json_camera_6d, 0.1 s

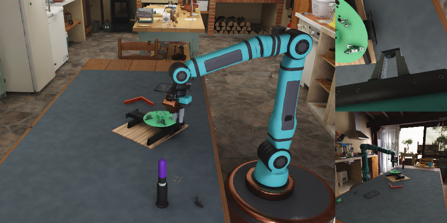R 49 35 1571, -1 91 41, 86 22 -46, 21. Base. Camera 846, 1 -90 -43
{"arm": {"position": [0.049, 0.035, 1.571], "rotation": [0.505, -0.350, 0.789, 0.863, 0.216, -0.456], "gripper": 0.021}, "base": [0.000, 0.000, 0.000]}

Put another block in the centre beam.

{"arm": {"position": [0.034, 0.005, 1.623], "rotation": [0.166, -0.414, 0.895, 0.986, 0.069, -0.151], "gripper": 0.012}, "base": [0.000, 0.000, 0.000]}
